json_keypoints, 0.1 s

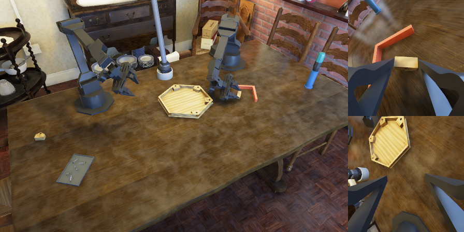R 308 -308 954, -2 53 -84, 70 -59 -39, 66. L 404 254 793, 25 75 -61, 61 -61 -50, 40. Camera 1238 -594 1619, -66 35 -66, 47 88 0
{"right": {"points": [310.6, -372.1, 1055.5, 278.0, -282.3, 971.0, 338.4, -333.4, 937.2]}, "left": {"points": [373.8, 163.8, 866.0, 422.5, 236.0, 778.2, 386.1, 272.4, 808.2]}}

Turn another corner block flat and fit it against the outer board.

{"right": {"points": [310.7, -372.2, 1055.2, 278.0, -282.6, 970.7, 338.4, -333.6, 937.0]}, "left": {"points": [373.4, 163.6, 876.9, 418.1, 239.0, 791.3, 387.9, 269.1, 816.5]}}
